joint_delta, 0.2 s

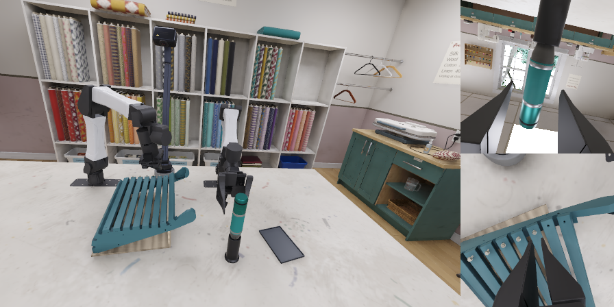R joints 58 8 93 73 80 62, 167 -1 142, -10 17 -98, 6 98 17, 12. L joints 4 -14 150 -37 91 0, 464 275 144, 99 -5 -16, 5 100 0, 62. Camera 990 135 556, -91 18 -37, 15 98 11

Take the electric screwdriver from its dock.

R498500500500498500540
